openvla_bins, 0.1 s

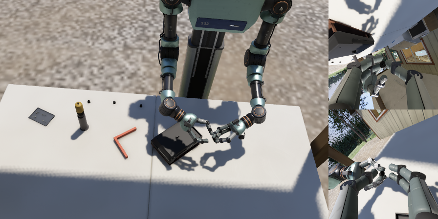R 205 125 1429, 81 59 -1, -58 80 12, 24, tips 0 -21 145, 12 20 146, -12 20 146. L 251 142 1456, -86 50 -5, 29 42 -86, 8, tips 0 14 145, 12 -9 146, -12 -13 146. Base. Camera 2164, 7 -58 -81

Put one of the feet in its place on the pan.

128 135 138 128 128 128 50 128 128 128 128 128 128 128 128 128 128 135 138 128 128 128 0 128 128 128 128 128 128 128 128 128 128 128 128
